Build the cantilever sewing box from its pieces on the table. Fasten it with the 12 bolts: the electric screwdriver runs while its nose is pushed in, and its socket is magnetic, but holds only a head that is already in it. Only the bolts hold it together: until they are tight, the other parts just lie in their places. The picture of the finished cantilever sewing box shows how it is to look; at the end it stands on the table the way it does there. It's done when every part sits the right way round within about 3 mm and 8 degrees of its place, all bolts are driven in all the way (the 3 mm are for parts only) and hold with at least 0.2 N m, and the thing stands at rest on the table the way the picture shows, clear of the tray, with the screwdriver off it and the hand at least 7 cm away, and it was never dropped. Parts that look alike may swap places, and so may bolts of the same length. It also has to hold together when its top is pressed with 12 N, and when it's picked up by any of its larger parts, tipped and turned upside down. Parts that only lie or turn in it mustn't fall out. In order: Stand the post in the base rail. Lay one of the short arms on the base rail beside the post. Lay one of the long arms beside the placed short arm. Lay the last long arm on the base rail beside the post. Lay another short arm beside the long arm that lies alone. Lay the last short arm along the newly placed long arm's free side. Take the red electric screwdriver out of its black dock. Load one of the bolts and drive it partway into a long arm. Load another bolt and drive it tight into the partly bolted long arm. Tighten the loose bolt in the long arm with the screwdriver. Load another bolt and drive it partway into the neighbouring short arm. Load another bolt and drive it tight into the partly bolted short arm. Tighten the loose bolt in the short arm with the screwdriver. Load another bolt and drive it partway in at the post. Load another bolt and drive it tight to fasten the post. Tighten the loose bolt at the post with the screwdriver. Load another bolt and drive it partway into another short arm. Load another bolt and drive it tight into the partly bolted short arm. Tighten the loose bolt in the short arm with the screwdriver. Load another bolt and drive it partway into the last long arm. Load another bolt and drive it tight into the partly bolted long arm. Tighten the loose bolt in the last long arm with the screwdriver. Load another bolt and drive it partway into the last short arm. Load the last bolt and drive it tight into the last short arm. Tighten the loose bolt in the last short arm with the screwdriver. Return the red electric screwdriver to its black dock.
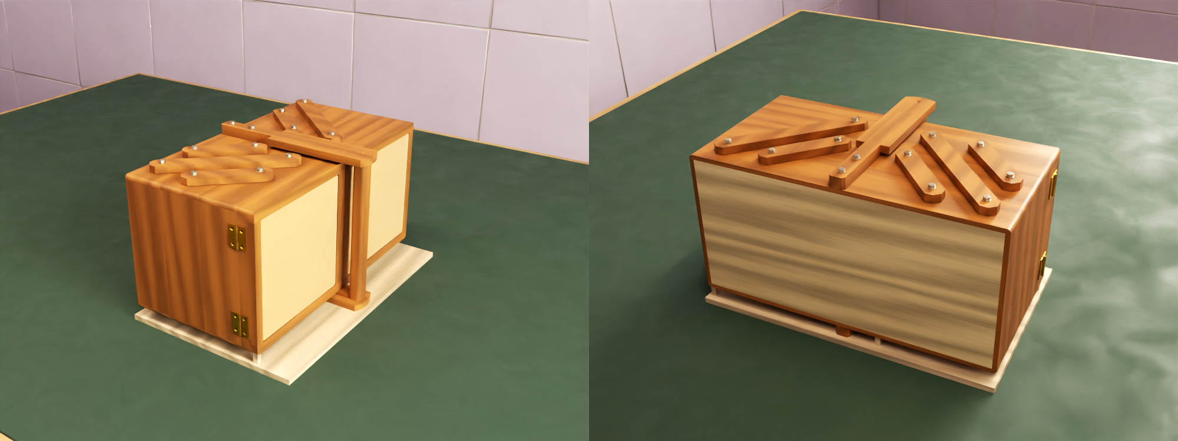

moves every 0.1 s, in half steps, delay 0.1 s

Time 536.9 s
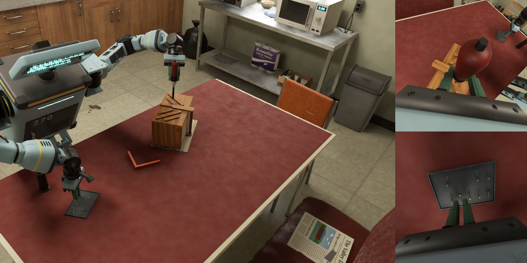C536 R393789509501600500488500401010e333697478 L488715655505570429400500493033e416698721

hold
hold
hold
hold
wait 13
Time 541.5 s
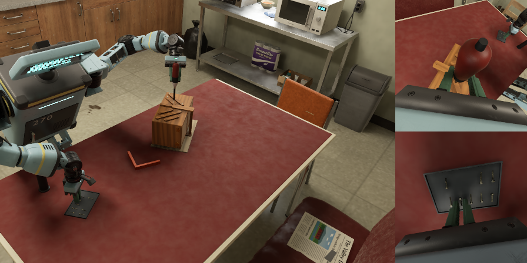C536 R394793509500600499491499400010e335700479 L489716654505570429400500493033e418699720

R501504498
hold
R500502500
hold
hold
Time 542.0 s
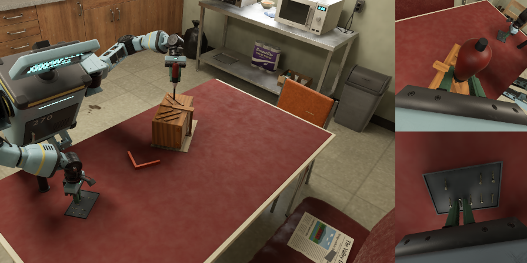C536 R394794509500600499491499400010e335700479 L489716654505570429400500493033e418699720

hold
hold
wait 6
L501502498
L501496498
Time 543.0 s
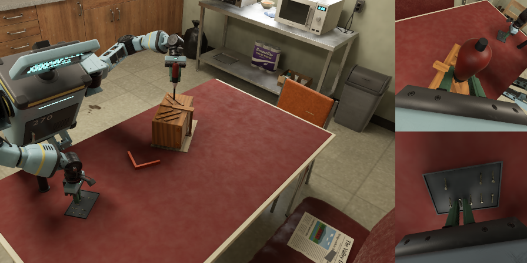C536 R394794509500600499491499400010e335700479 L489716654505570429400500493033e418699720

L498492499
L494488500
L489488500498500499500
hold
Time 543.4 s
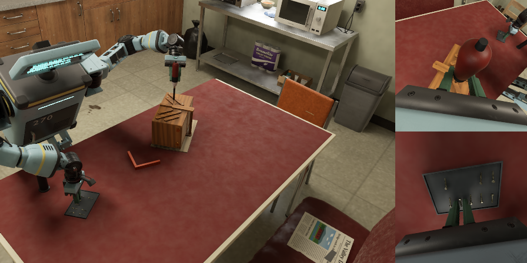C536 R394794509500600499491499400010e334700479 L489715654505570429400500493033e418699720

L498496499
hold
hold
hold
hold
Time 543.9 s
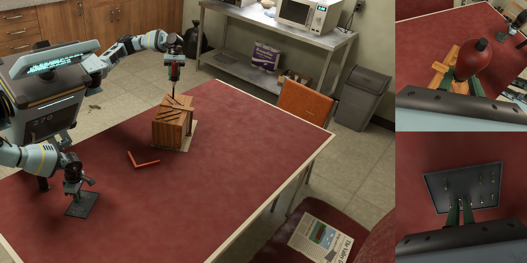C536 R394794509500600499491499400010e334700479 L488714654505570429400500493033e417698720

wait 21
L504500501
L506502500
L506504500
L506504502
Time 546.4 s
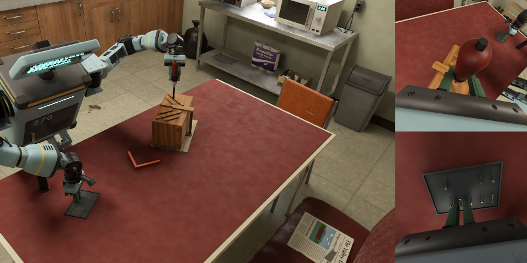C536 R394794509500600499491499400010e334700479 L488715654505570429400500493033e417699720

L503502503
L499502502
L498502499
L500502500
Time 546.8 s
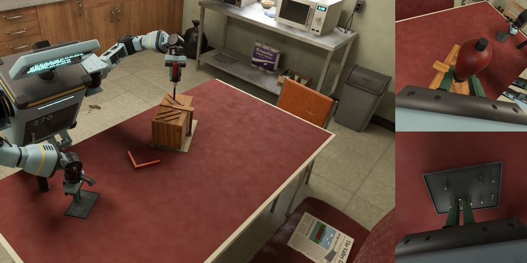C536 R394794509500600499491499400010e334700479 L489716654505570429400500493033e418699720

hold
L499500502
hold
L497498501
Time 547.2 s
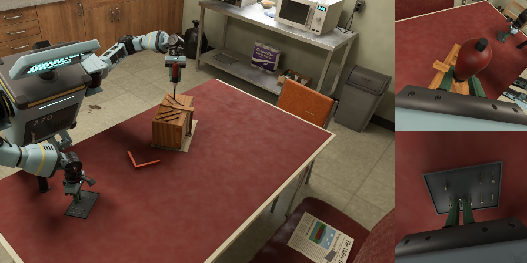C536 R394794509500600499491499400010e334700479 L489716654505570429400500493033e417699720

L496498499
L499500497
L501498496
L503498497
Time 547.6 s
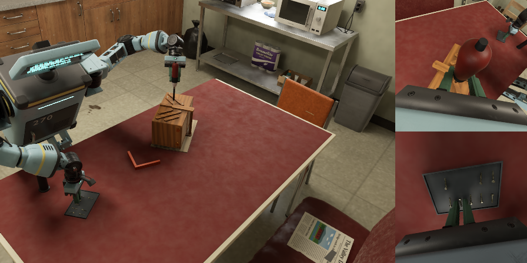C536 R394794509500600499491499400010e334700479 L489716654505570429400500493033e417699720

L504498500
L504498501
L501498503
hold
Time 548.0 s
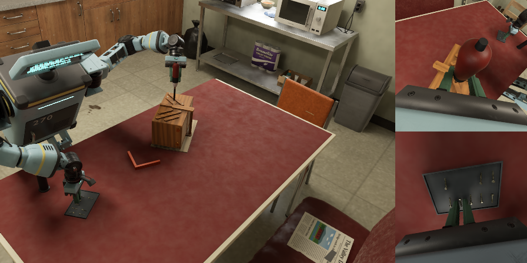C536 R394794509500600499491499400010e334700479 L489716654505570429400500493033e418699720

hold
L498498499
L498500499
hold
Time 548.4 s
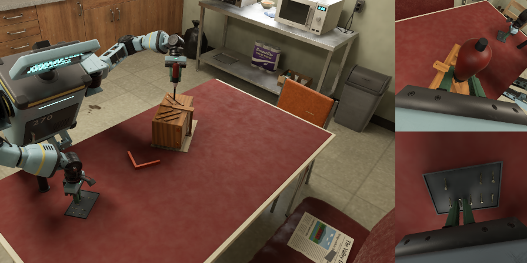C536 R394794509500600499491499400010e334700479 L489716654505570429400500493033e418699720

hold
hold
hold
hold
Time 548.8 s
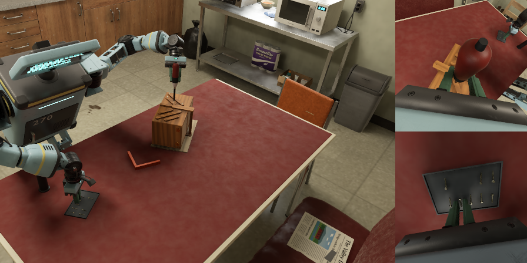C536 R394794509500600499491499400010e334700479 L489717654505570429400500493033e418699720

hold
hold
hold
hold
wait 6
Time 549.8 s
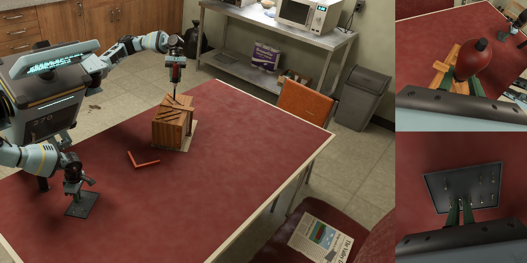C536 R394794509500600499491499400010e334700479 L489717654505570429400500493033e418699720

hold
hold
hold
hold
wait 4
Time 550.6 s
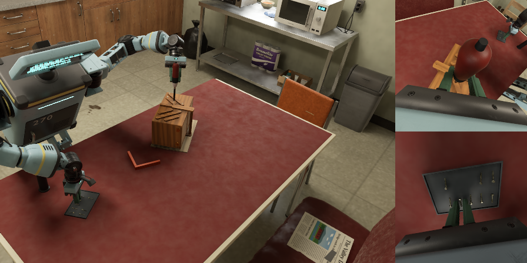C536 R394794509500600499491499400010e334700479 L489717654505570429400500493033e418699720

hold
hold
hold
hold
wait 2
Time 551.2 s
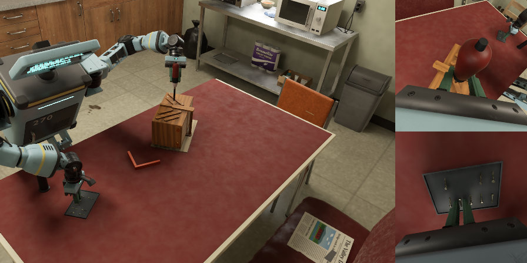C536 R394794509500600499491499400010e334700479 L489717654505570429400500493033e418699720

hold
hold
hold
hold
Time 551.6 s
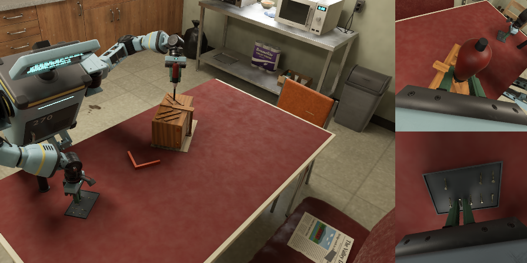C536 R394794509500600499491499400010e334700479 L489717654505570429400500493033e418699720

hold
R500502500500500500490 L500500500
L499504502
L499506502
L498506499
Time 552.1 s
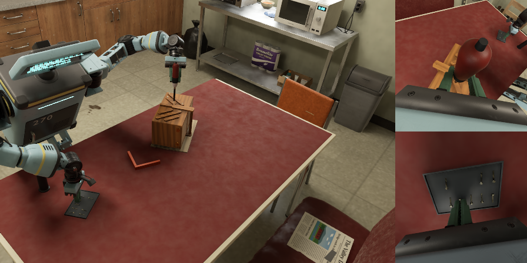C536 R394794509500600500491500400003e335700479 L489717654505570429400500493033e417699720

L498506499
L500506500
R501496498 L500504500
R500484500e499484502 L498502499
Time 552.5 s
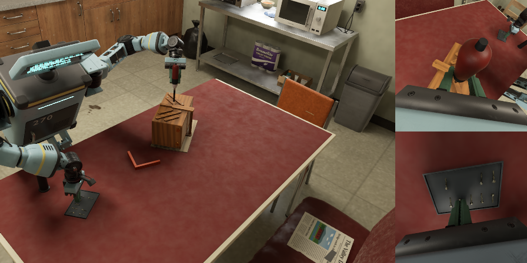C536 R394794509500600500491500400002e335700479 L489719654505570429400500493033e417699721

R507466505500500494500 L496502499
R524446515500498477500
R544438531501496462500 L499502502
R565440548502494454500e489476500 L501502503
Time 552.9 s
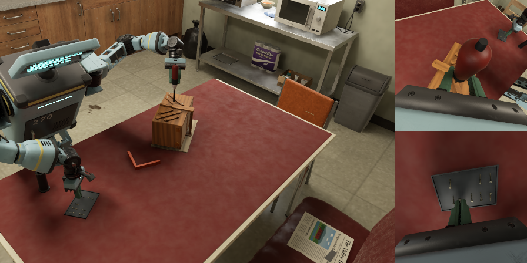C536 R396787511508600500492500400002e332696478 L489719654505570429400501493033e416698721

R580450560504494450500 L503502503
R587458565502494449500 L504502501
R586462567501496451500 L501502498
R583462568501496453500 L499502497
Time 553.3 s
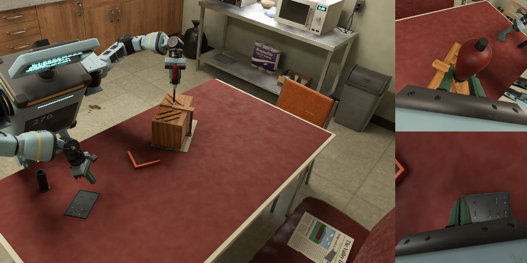C536 R412776523542591502497504400002e333694479 L489719654505569428400500493033e417698721

R581462569501496453500
R582464567501496451500 L496502499
R584464566499496451500
R581464563499498451500 L500504500
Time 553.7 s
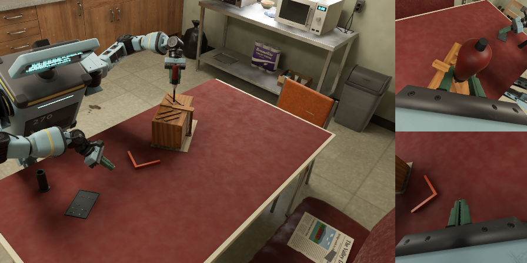C536 R430767538571570505502505400002e342703482 L489719654505570429400501493033e416698721

R579460562499498451500 L502506501
R580454560499498451500 L502508501
R576446554498498448500
R558436543498500450500e532556535 L502508501
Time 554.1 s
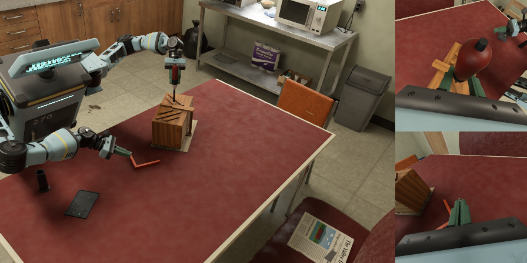C536 R448758552591541507506503400002e351718489 L489719654505570428400500493033e416698721

R539434532498500459500
R522448517499500474500 L500506500
R509468504499500487500
R504486500 L501508498
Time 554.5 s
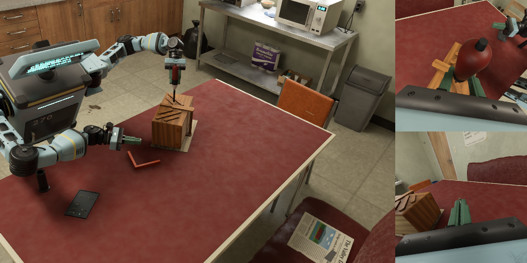C536 R457745559599512507507500400002e356726495 L489720654505569428400500493033e416699721

hold
L500508500
hold
hold
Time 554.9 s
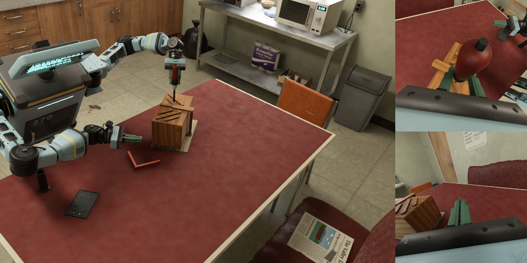C536 R457743559599510507507500400002e356726495 L489720654505570428400500493033e416699721

L501506498
hold
L501508498
hold
